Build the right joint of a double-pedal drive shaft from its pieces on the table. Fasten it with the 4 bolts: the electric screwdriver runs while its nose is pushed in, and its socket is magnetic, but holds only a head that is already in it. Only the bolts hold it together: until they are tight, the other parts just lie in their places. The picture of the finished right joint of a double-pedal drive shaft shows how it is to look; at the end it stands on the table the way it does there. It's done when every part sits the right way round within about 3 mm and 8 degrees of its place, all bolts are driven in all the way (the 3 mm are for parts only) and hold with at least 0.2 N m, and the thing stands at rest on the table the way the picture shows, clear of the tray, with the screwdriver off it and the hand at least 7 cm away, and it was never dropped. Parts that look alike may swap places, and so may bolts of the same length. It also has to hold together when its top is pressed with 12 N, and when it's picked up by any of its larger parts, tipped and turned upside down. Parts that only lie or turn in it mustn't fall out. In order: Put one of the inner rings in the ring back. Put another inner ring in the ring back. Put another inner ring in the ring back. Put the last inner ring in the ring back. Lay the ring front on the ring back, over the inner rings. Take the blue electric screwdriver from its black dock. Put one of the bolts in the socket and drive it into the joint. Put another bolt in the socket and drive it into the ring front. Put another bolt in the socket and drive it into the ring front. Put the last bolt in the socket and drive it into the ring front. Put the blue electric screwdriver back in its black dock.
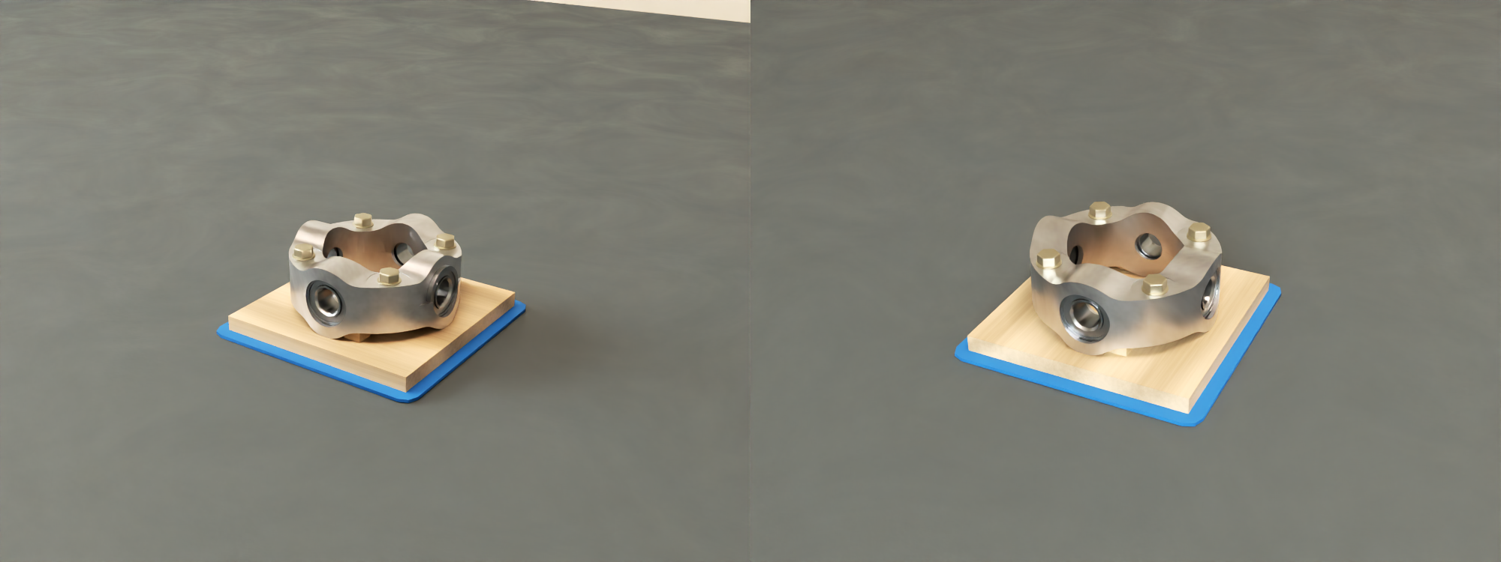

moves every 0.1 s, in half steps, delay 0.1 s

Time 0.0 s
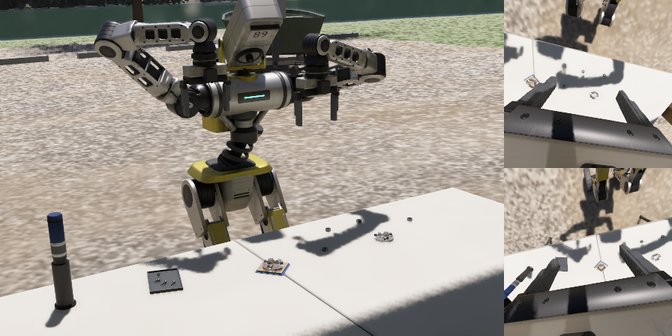C516 R467581669500600500587500550110e400533695 L543594686500600500587500550110e590561735

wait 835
R500494500 L500494500
R500480500e500480500 L500480500e500480500
R500462500e500460500 L500462500e500460500
R500450500e500446498 L500450500e502448500
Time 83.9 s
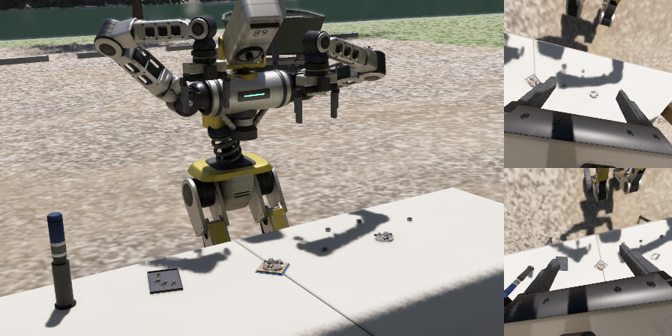C516 R467575669500600500587500550110e400529695 L543588686500600500587500550110e590557735

R500446500e500442498 L500446500e502444500
R500442500e498438498 L500442500e502440500
R500444500e498438496 L500444500e502442498
R500452500e496444494 L500452500e504450498
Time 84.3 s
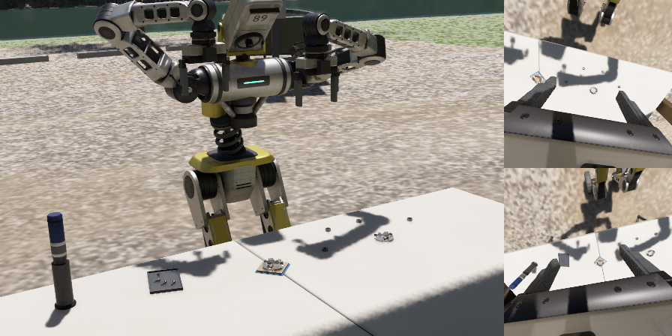C516 R467564669500600500587500550110e400517696 L543577686500600500587500550110e590545736

R500466500e494454492 L500464500e504462496
R500482500e494470492 L500482500
hold
hold
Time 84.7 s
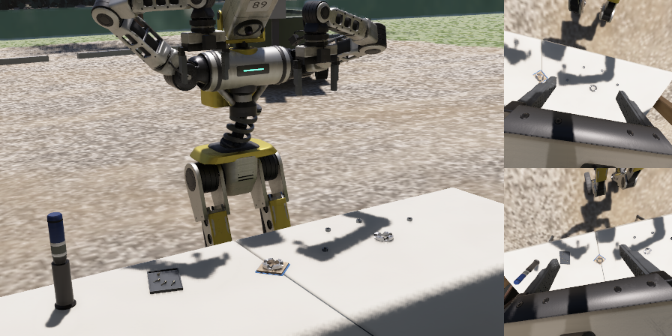C516 R467560669500600500587500550110e400511695 L543572686500600500587500550110e591539736

hold
hold
hold
hold
hold
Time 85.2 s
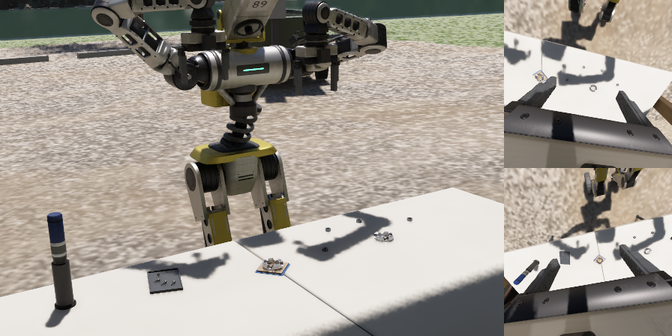C516 R467560669500600500587500550110e400511695 L543572686500600500587500550110e591539736

R498500500 L498500498 B501500496
R492500502500502500500 L494500494500502500500 B502500488
R482500503500504500500 L487500491500504500500 B502500480
R476500504500506500500 L481500487500506500500 B503500472
R476500506500508500500 L477498487500508500500 B504500465
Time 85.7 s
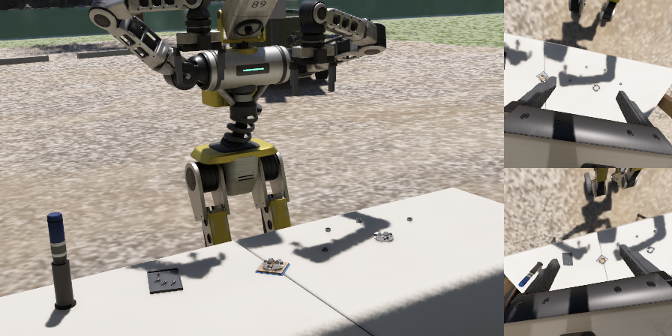C516 R459560670500600499590500543110e393513700 L537572680500600500590500543110e587539727

R478500505500508500500 L479500487500508500500 B506500458
R478500507500506500500 L479500489500506500500 B507500451
R479500509500506500500 L479500491500506500500 B507499445
R479500509500506500500 L480500493500506500500 B508499439
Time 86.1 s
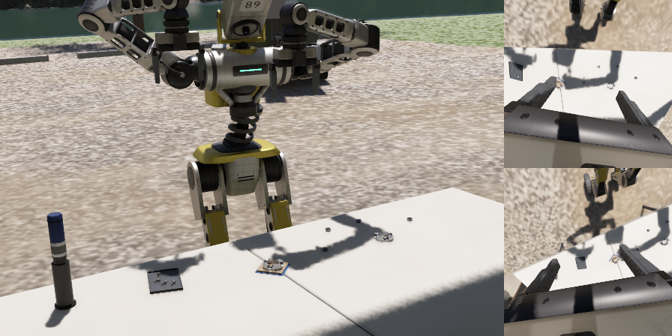C516 R444560673500600499596500527110e382516714 L523572671500600500596500527110e577539708

R481500509500506500500 L482500493500506500500 B509499434
R487500509 L484500495500506500500 B509500429
R489500509500504502500 L486500497500504500500 B509500425
R489498509500504500500 L486498499498504500500 B510499422
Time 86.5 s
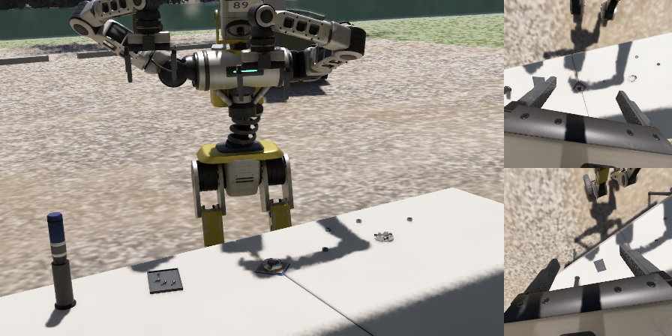C516 R424560682500600499600500503110e372519735 L500572661500600500600500502110e560539686

R491498509500504500500 L486498499 B511499420
R492500506 L488500499500502500500 B511499418
R496500506502502500500 L494500500500502500500 B510499416
R496500506500502500500 L496500502500502500500 B510499416
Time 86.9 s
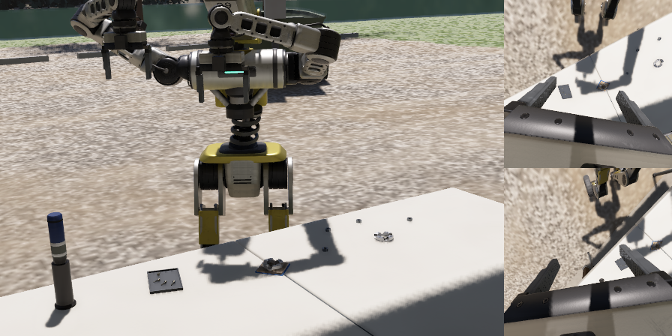C516 R404560700500600500596500473110e368521761 L469572657500600500596500473110e537538665

B511499417
R500500500 B511500418
R502500496 L504500498 B510500420
R504500496 L506500498 B510499422
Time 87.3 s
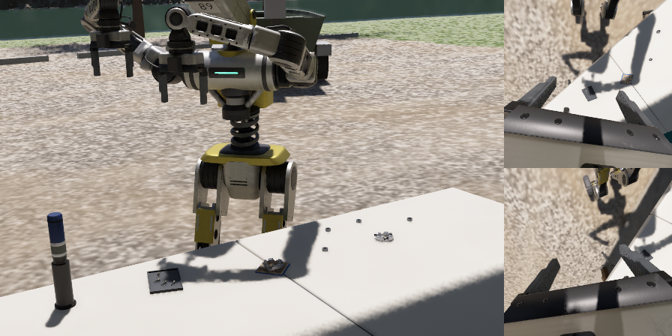C516 R391560718500600499586500450110e372521786 L444572660500600500586500450110e512538651

R502500496502498500500 L506500500500498500500 B510499426
R499500492 L506500496 B509499430
R503498488500496500500 L510500493500496500500 B508500435
R505498486 L514500493 B508500440
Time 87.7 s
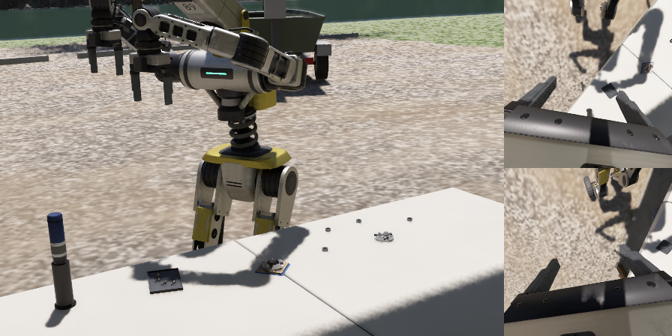C516 R384560733500600500575500434110e380520804 L425572666500600500575500434110e490539644

R503500484500496500500 L513500491500496500500 B507500446
R501500482500494500500 L513500489500494500500 B506499452
R501500482500494500500 L515500489500494500500 B505499459
R501500482500494500500 L517500487500494500500 B504500466
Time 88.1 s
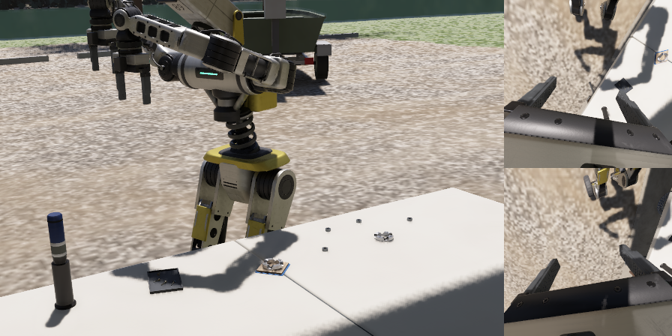C516 R381560743500600500567500426110e388517814 L414572671500600499567499426110e476539640

R503500478500494500500 L517500485500494500500 B503500474
R502500474500494500500 L519500483500492500500 B503500482
R500500474500492500500 L519500483500492500500 B502500490
R500500474500492500500 L519500483500494500500 B501500498
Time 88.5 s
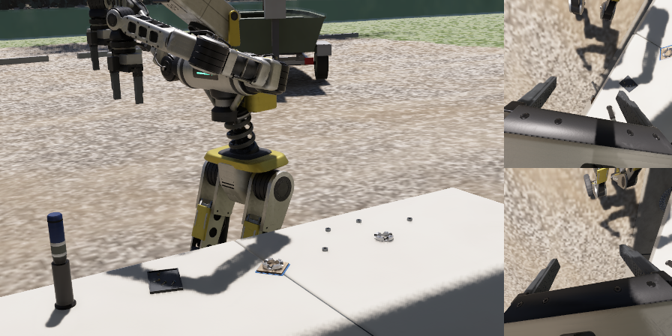C516 R381560743500600500567500425110e391513814 L413572671500600499567499426110e472539637

R502500474500494500500 L519500483500494500500 B501500506
R502498474500492502500 L521500483500492500500 B502500515
R502500472500492500500 L521500481500492500500 B504500524
R504500470500492500500 L523500481500492500500 B505500533
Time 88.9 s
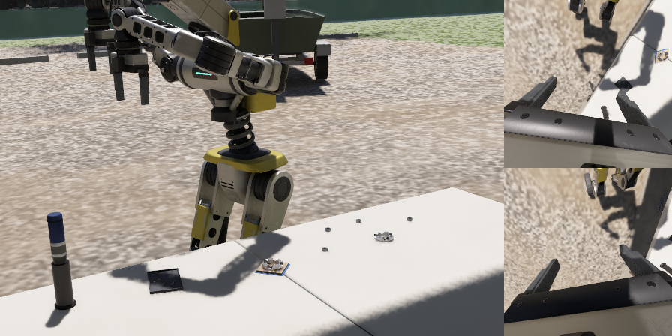C516 R381560732500600500574501432110e387510804 L420572664500600499573499432110e481540633

R504500470500492500500 L523500483500492500500 B506501542
R506500474498492500500 L523500485500492500500 B507501550
R506500476498492500500 L523500487502492500500 B509500556
R505500478500494500500 L519500491502492500500 B510500562
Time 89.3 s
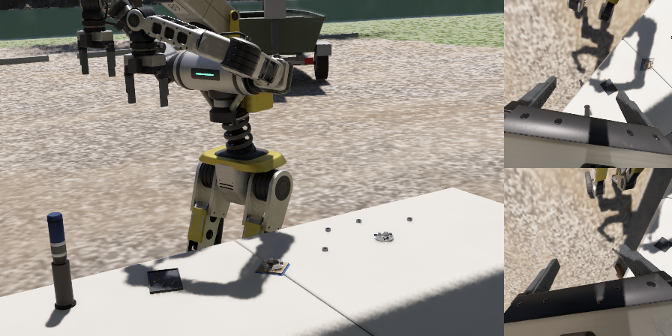C516 R383560713500600500584500446110e378508782 L433572653500600499584500446110e501541630

R505500480500494500500 L517500491500494500500 B511501568
R509500481500494500500 L520500493500496500500 B511501573
R511500483500494500500 L520500495500494500500 B512501577
R507500488 L514500497 B512501580
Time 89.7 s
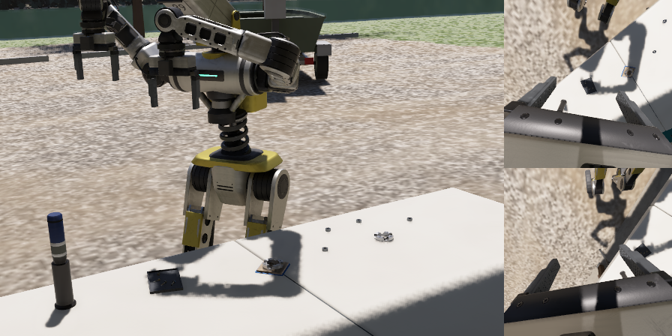C516 R391560685500600500595500469110e371506751 L455572640500600500595500469110e526541633

R505500490500498500500 L510500497500496500500 B512501582
R506500494500498500500 L508500499 B512501582
R504500498 L506498502 B513501582
B513501581
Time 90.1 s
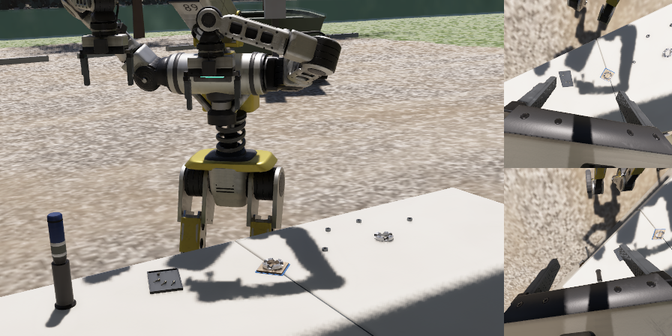C516 R409560657500600500600501499110e370505718 L483572632500600500600500499110e551542644

R498500500 L498500498 B512501579
R496500504 L496500498 B511501576
R494500506498502500500 L492500501500502498500 B511500571
R490500507 L488500499500504498500 B510500566
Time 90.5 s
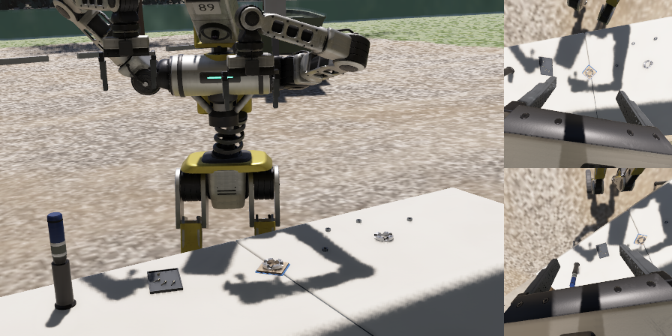C516 R425560640499600500598501519110e376506690 L503572631500600500598500519110e568541658

R486500507500504500500 L486500495500506500500 B509500560
R485500509500506500500 L486500495 B508501554
R485498509500506500500 L484500495500504500500 B507501546
R480500507500506500500 L479500491500506500500 B506500538
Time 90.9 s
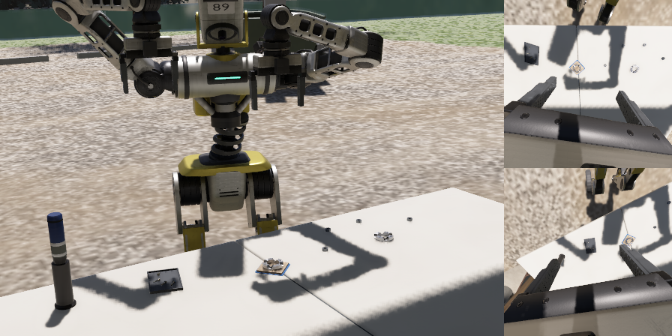C516 R440560630499600500594501533110e381507672 L518572633500600500594500534110e576541668

R476500507500506500500 L477500489500508500500 B505500530
R473500510500508500500 L475500490500508500500 B503500521
R475500512500508500500 L475500490500508500500 B502500512
R475500512500508500500 L475500490500508500500
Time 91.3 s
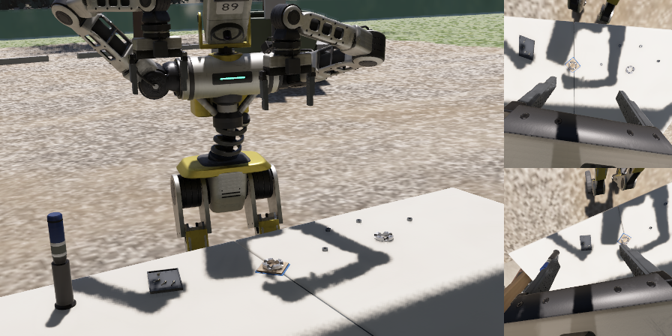C516 R442560628499600500594501535110e381509667 L520572632500600500594500535110e576541671

R474500508500508500500 L475500488500508500500
R480500505 L481500491
R490500505500502500500 L492500497498502500500
hold
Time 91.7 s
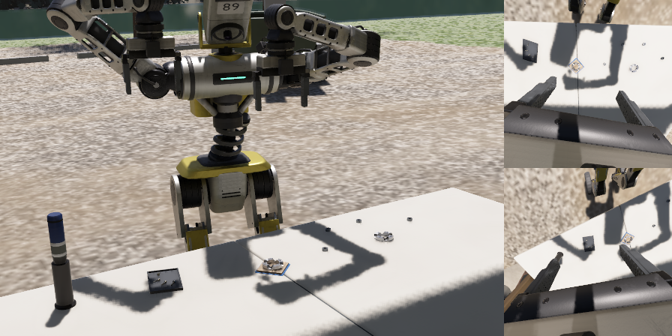C516 R437560629500600500595500531110e377511669 L516572630500600500595500531110e573540668

L500498500
R500500500 L498498498
hold
hold
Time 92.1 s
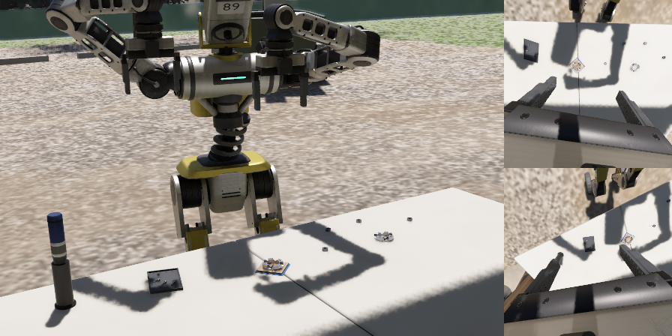C516 R437560629500600500595501531110e377511669 L516572630500600500595500531110e572540668

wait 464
R498500498500502500500
R492502497500506498500
R484504493500512498500
R475508490502516496500
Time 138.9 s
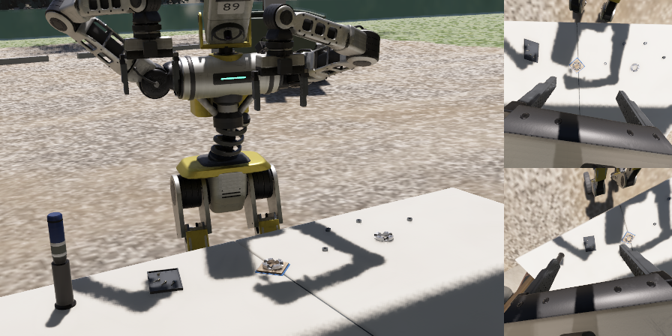C516 R435560628501600500597499525110e376513669 L516572630500600499595500531110e572540668

R471510488502522496500e481516511
R465514486504528494500
R459518485504532494500e475524514
R453524483506534494500
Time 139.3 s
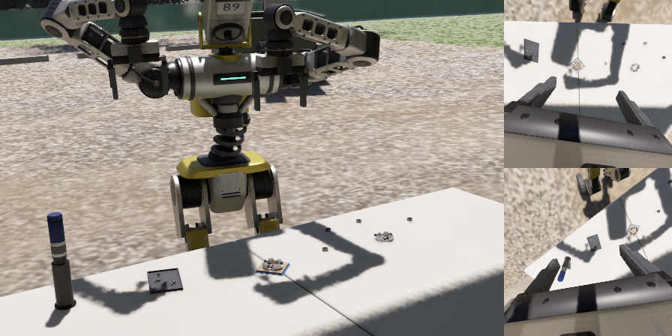C516 R428563626505600501600495507110e371518672 L516572630500600500595500531110e572540668

R451530483505538492500e469536514
R449538485509540491500
R451544489511542491500
R453552491513542491500e468552508
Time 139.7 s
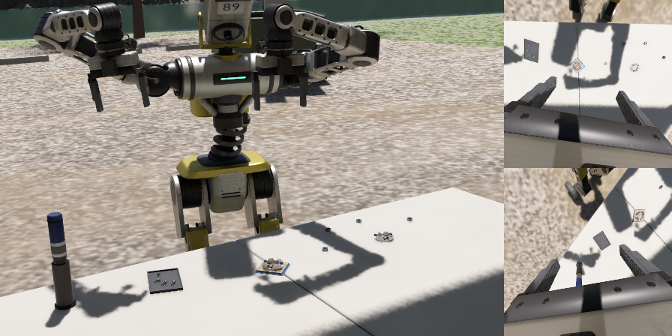C516 R417571623513599505597488477110e364527674 L516572630500600499595500531110e572540668

R459562493515542491500
R466570494520540493500e476560500
R476576496522540493500e480566493
R486582497522538493500e483572489
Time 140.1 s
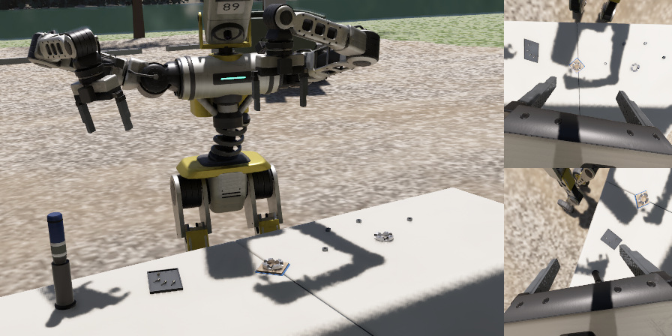C516 R409588621524596514582488443110e358540674 L516572630500600500595500531110e572541668

R496586494522536495500e487576481
R509590489522536497500e494578472
R525594480520534499500
R541596475518532501500
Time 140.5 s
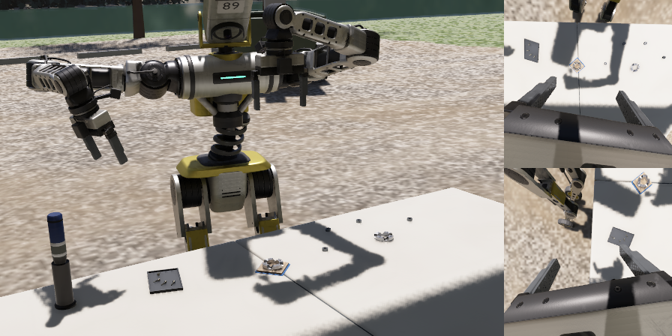C516 R413608618532592522564497423110e357557668 L516572630500600500595500531110e573540668

R552590471516530505500e525580444
R564586466512526507500e534570438
R576578461507524512500e544556433
R580572463505520514500e552548433
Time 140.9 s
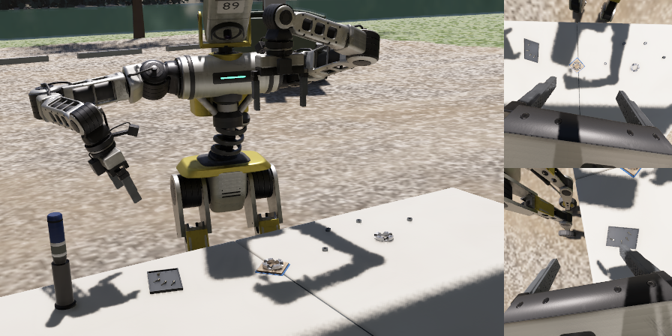C516 R425624612531592524549507413110e364573655 L516572630500600500595500531110e572541668

R582564465501516516500e556534432
R580556467497514518500e560524434
R576544467493512518500e560514440
R568536470489508519500e561504446
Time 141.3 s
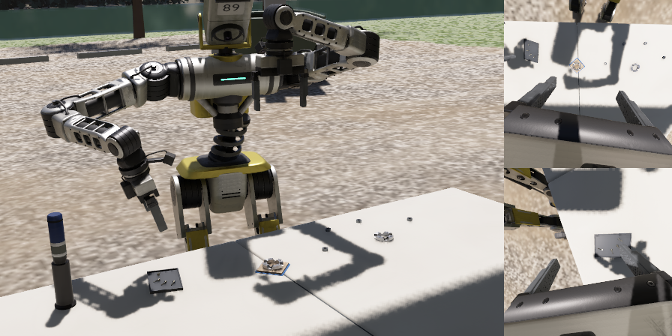C516 R444637603520596520537511408110e377578641 L516572630500600499595500531110e572540668

R560530472487506519500e559498452
R554522473485506519500e555492458
R548514473485506517500e552488463
R539510476485504513500
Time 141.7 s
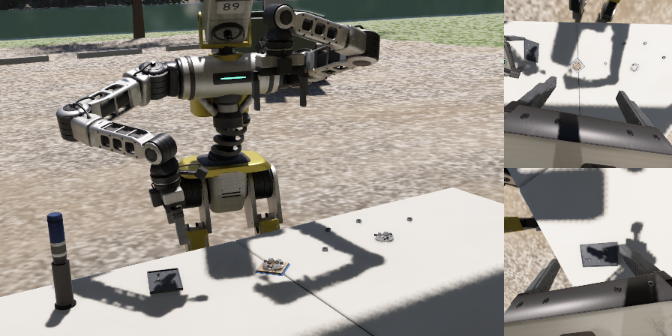C516 R455642597507599509532507406110e390577631 L516572630500600500595500531110e572540668

R531506478485502511500e537486478
R525504482487502509500
R519502485490502507500e525486484
R511502491494502506500
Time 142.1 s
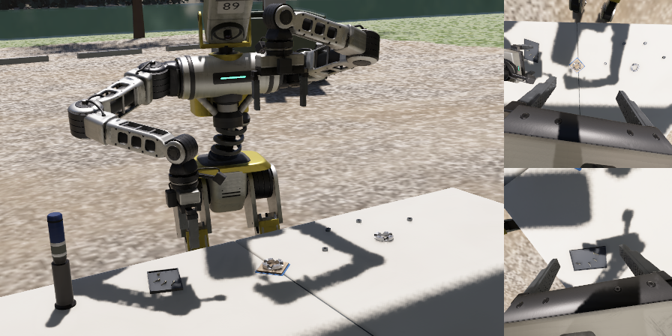C516 R460643593501600501531501405110e397575627 L516572630500600500595500531110e572540668

R506498494
R502500498498500500500
hold
hold
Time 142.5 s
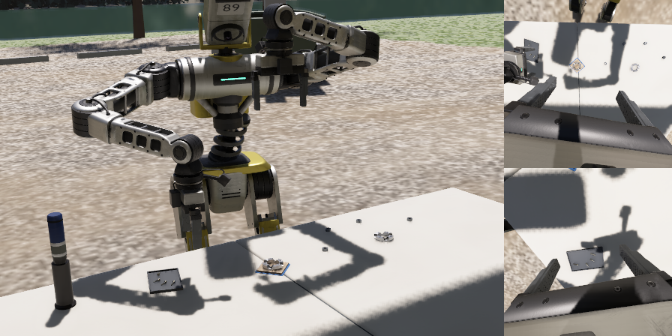C516 R461643593500600500530500405110e398574626 L516572630500600499595500531110e572541668

hold
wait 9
L502506500500496500496
L506516500500492500500e508496505
L512534503500482500485e519494515
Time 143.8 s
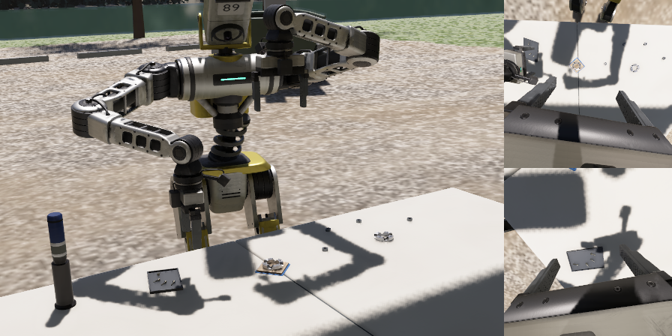C516 R461643593500600500530500405110e398574626 L516574630500600500594500534110e573541669

L520556507500470500500e529496522
L530576506500462500470
L536588504500454500500
L538594506500450500472
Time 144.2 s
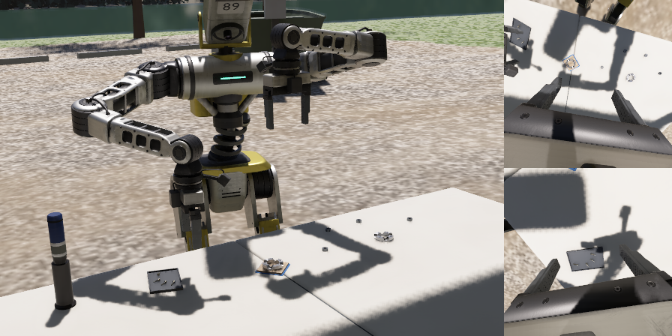C516 R461643593500600500530500405110e398574626 L523592631500600500579500562067e580544673

L535594508500450500500
R500498500 L531594510500450500485
L529594510500450500500e525536518
L531594508500450500486
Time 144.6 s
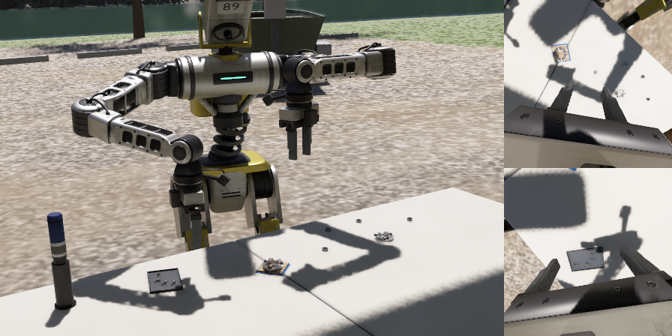C516 R461643593500600500530500405110e398574626 L530612633501600500550500586038e586553677

L532592504500450500500
L532594504500450500493
L534596506500450500500
L535596508500450500500
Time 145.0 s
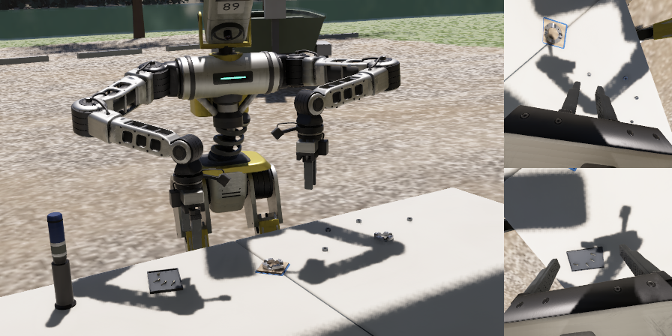C516 R461643593500600500530500405110e398574626 L537633634501600500515500599029e590563680

L535594510500450500500
L533590508498452500500
L530588504498454500500
L524582502500462500500
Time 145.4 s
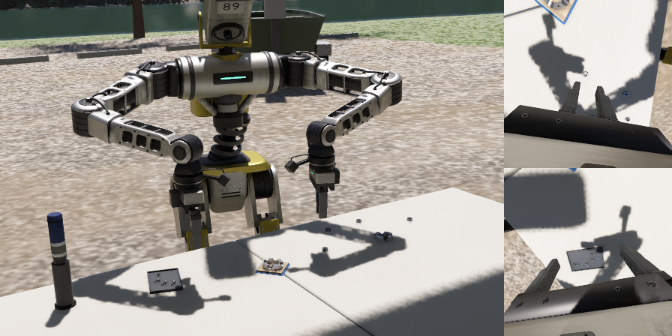C516 R461643593500600500530500405110e398574626 L543650635500600500483500599029e592572684

L516568501500472500500e494528500
L508550499500484500500
L502532500
L500516500
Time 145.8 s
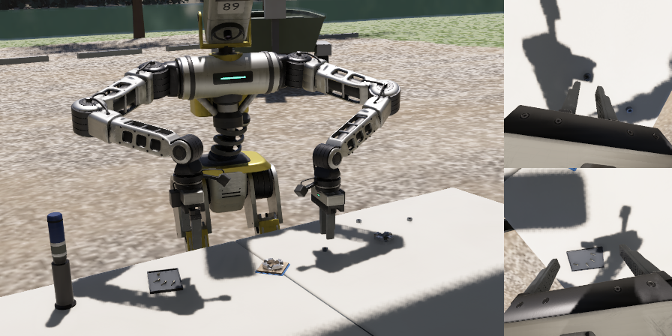C516 R461643593500600500530500405110e398574626 L546662635500600501470500595029e590578684

L500506498498500500500
hold
hold
hold
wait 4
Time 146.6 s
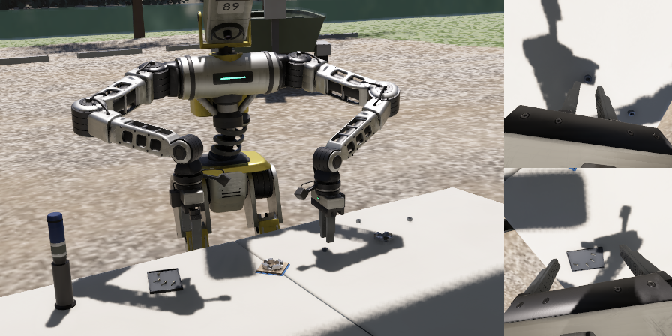C516 R461643593500600500530500405110e398574626 L546662635500600500470500595029e590578684

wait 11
L500502500
L500508500
L500514500
L500522498
L500526496
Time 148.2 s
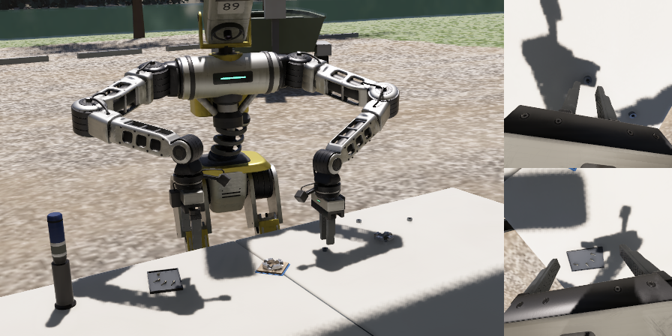C516 R461643593500600500530500405110e398574626 L546665635500600500470500595029e590579683

L500528498
L500522500
L500514500
L500508500
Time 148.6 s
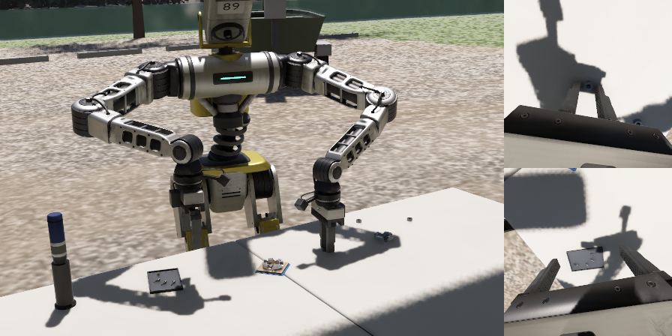C516 R461643593500600500530500405110e398574626 L546670635500600500470500595029e588582683

hold
L500504500500500500480
hold
hold
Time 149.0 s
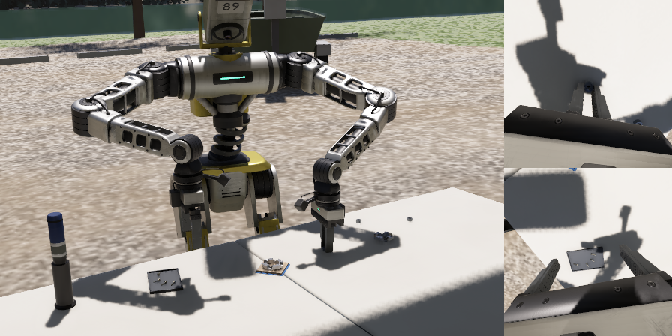C516 R461643593500600500530500405110e398574626 L546670635500600500470500595016e588582683

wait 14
R506500502502504498494 L500502500
R514500503504510496500 L500498498
R529498508505522492483 L500488498
R547494515509536485500 L498474496498500504500
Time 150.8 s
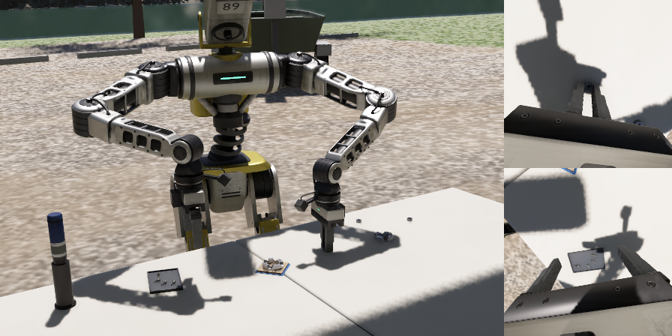C516 R463643594502600501525501403090e399575626 L546670635500600500470500595016e588582683

R566490522515548479478 L491466491497500510500
R578488527518558475500 L481464481493500520500
R584488529520564475479 L472464470490500533500
R586490527524564474500 L463466460487500545500
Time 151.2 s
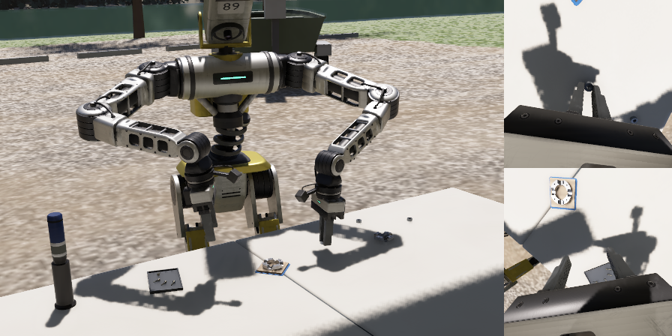C516 R480640599523597509482513402044e402578625 L542662631485599495470500595016e591580686

R584496525529562476482 L459466452483500551500
R582502527533560478500 L455464449481500553500
R580506529537560478492 L457466451481500551500
R578512527541558479500 L457474457485500547500
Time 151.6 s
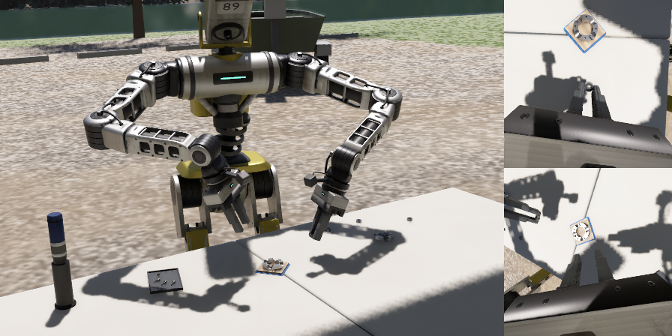C516 R496640604542590515450536421018e407584626 L534655622453587485470500595016e592585690

R578518527543554481500 L460486464488500537500
R576522523543550483500 L464496474492500525500
R568522522539542484500 L473504484495500514500
R555520517529532488500 L485508491
